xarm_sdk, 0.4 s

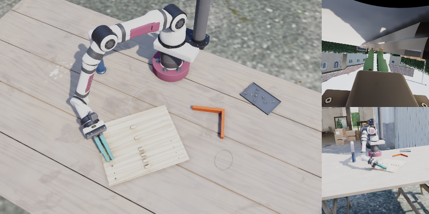R 518 0 23, 48 79 -38, -86 50 -5, 6. Camera 862 392 1091, -49 -25 -83, -46 89 0
arm.set_servo_cartesian([518.1, -0.3, 22.8, -173.2, 67.4, -113.8])
arm.set_gripper_position(64)

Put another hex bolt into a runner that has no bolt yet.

arm.set_servo_cartesian([518.0, -0.1, 22.5, -173.2, 67.4, -113.8])
arm.set_gripper_position(224)
